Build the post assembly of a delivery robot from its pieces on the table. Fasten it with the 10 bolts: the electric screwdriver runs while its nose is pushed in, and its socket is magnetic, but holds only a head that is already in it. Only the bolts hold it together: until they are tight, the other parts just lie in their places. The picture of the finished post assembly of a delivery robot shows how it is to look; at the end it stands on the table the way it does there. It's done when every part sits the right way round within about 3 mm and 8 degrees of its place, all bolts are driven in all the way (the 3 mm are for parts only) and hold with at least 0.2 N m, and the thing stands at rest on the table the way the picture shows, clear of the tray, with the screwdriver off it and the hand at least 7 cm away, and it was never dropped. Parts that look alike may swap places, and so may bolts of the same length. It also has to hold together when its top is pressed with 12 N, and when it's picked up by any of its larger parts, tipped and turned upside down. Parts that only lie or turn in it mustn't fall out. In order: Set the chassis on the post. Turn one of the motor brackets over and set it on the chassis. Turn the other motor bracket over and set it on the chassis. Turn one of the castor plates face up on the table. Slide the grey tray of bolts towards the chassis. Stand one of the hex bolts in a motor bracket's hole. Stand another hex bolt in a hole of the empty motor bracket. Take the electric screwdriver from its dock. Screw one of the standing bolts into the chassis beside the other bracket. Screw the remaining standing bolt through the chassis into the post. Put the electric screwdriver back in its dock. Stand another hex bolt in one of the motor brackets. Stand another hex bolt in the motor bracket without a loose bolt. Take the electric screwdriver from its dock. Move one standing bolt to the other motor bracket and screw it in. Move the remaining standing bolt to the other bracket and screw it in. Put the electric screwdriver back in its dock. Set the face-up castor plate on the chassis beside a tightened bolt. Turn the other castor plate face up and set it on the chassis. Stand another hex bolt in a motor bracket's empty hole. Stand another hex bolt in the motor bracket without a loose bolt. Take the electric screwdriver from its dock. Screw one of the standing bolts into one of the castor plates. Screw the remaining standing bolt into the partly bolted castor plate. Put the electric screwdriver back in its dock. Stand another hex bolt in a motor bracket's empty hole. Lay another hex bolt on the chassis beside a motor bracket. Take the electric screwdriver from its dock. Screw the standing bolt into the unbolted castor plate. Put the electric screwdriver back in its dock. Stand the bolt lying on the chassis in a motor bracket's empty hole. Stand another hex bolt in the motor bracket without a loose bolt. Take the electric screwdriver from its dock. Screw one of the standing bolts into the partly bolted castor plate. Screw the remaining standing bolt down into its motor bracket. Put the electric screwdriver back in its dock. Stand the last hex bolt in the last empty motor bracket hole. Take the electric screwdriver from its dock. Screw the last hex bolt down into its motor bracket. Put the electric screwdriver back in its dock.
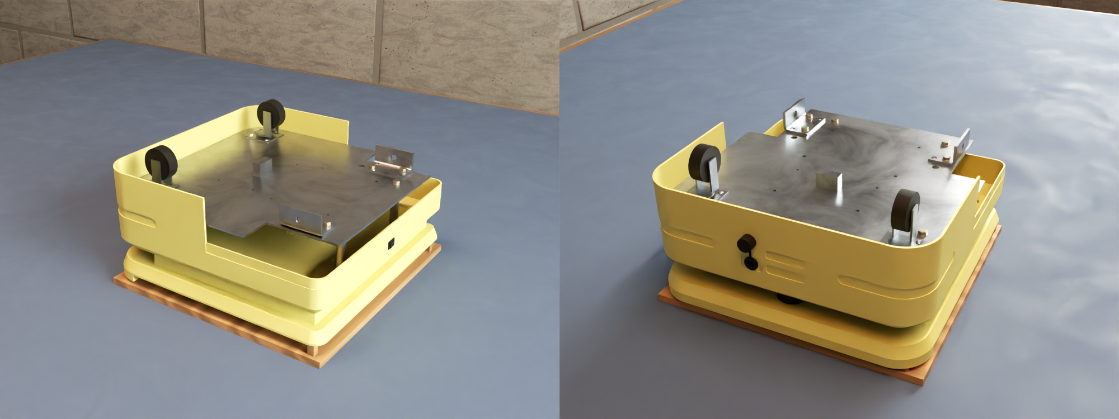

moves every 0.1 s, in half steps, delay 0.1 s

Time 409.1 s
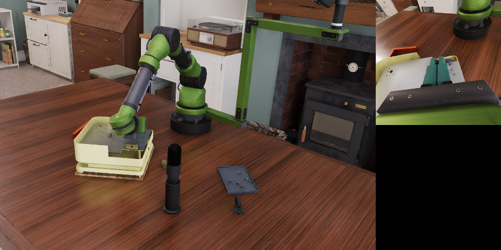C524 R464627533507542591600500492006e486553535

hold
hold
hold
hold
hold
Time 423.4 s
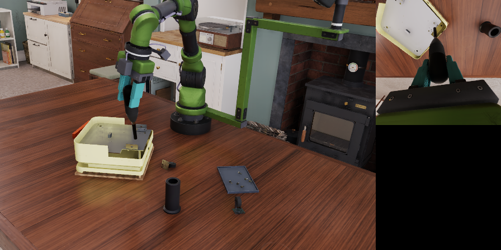C524 R463589483480598504574518435037e500532555

hold
hold
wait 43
R506502502500500504500
R518506505501498509500
R523510507502496511500
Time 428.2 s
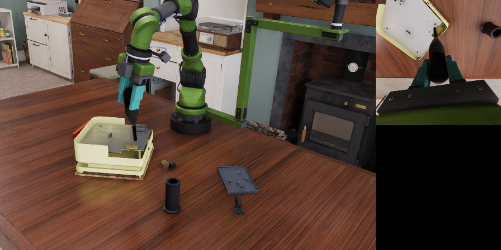C524 R464591484479598504574519435037e500531555

R519512505502496511500
R513512505501496509500
R507512505
R503510503
R501508503
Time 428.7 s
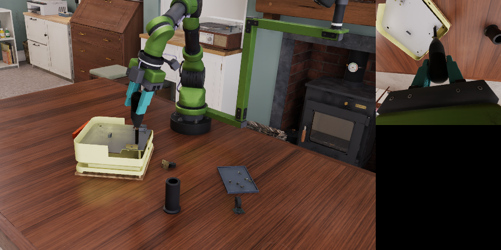C524 R468594485471595504574525437037e504530558

R501504503
R501504503
R499502502
R499502502
R500500500501490498500
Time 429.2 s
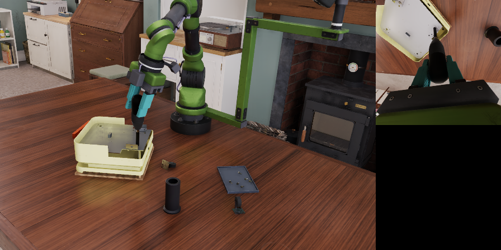C524 R468596486471596504574525437037e504529558

R503500499503476493500
R503500499502466488500
R504500500502464488500
R504500500502464488500
R504500500503464486500
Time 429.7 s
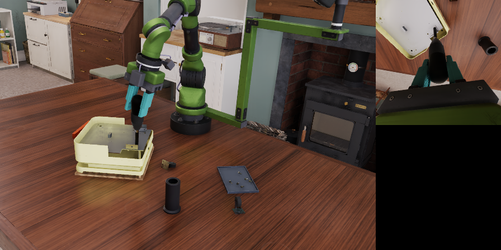C524 R468597486477597499587520455037e502529560

R503500499503464486500
R503498499502464488500
R504498500502464488500
R504498500501462487500
R504500500501462487500
